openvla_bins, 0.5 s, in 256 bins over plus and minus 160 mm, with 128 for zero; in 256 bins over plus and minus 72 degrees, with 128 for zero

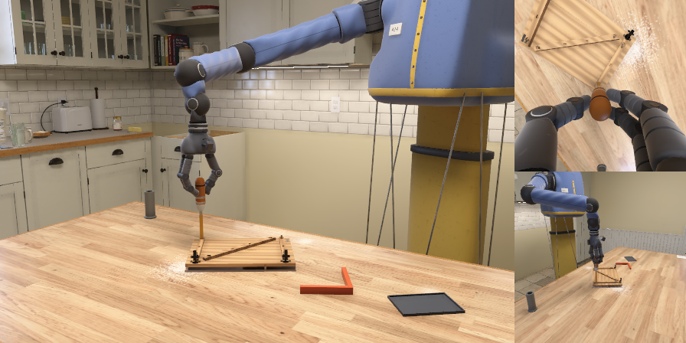R -181 55 1457, 1 99 14, -87 7 -48, 18, tips 0 -25 175, 15 19 177, -15 13 176. Base. Camera 523, 0 -98 -19

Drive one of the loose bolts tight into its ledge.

129 131 128 128 128 128 5 128 128 128 128 128 128 128 128 128 128 128 128
